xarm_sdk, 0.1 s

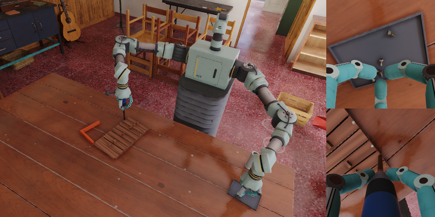R 445 -386 129, -1 -1 -100, -96 -27 1, 21, tips 0 -18 146, 16 9 146, -17 8 146. L 579 417 32, 0 0 -100, -5 100 0, 14, tips 0 15 132, 13 -8 133, -12 -7 132. Base. Camera 1289 244 997, -71 -30 -64, -45 89 8
right.set_servo_cartesian([444.6, -385.7, 129.2, 179.4, -0.5, -74.4])
right.set_gripper_position(125)
right.move_thumb(0.0, -18.0, 145.6)
right.move_index(16.0, 8.7, 145.9)
right.move_middle(-17.2, 8.4, 145.9)
left.set_servo_cartesian([579.3, 416.5, 31.9, -180.0, 0.0, -177.3])
left.set_gripper_position(82)
left.move_thumb(0.0, 15.2, 132.5)
left.move_index(12.9, -7.7, 132.8)
left.move_middle(-12.4, -7.0, 132.4)
base.move(0.0, 0.0, 0.0)

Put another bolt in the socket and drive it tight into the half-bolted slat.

right.set_servo_cartesian([444.2, -385.0, 124.5, 179.4, -0.6, -74.3])
right.set_gripper_position(37)
right.move_thumb(-2.0, -0.1, 135.6)
right.move_index(-11.0, -4.5, 126.9)
right.move_middle(12.7, -5.7, 124.9)
left.set_servo_cartesian([579.1, 416.8, 32.0, -180.0, 0.0, -177.3])
left.move_thumb(0.0, 15.1, 132.5)
left.move_index(13.1, -7.4, 132.4)
left.move_middle(-12.4, -7.5, 132.0)
base.move(0.0, -0.1, 0.0)
